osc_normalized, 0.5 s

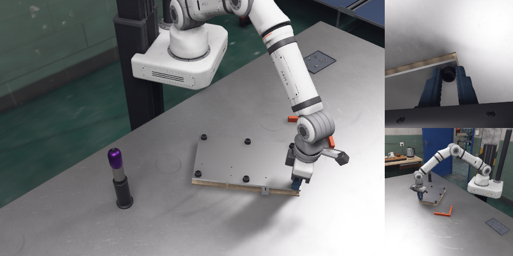R 534 -459 806, 0 0 -100, 1 -100 0, 18. Base. Camera 449 -1152 1651, -22 67 -71, 95 31 0

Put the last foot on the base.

[0.001, 0.000, -0.001, 0.000, 0.000, 0.000, 0.44, 0.000, 0.000, 0.000]
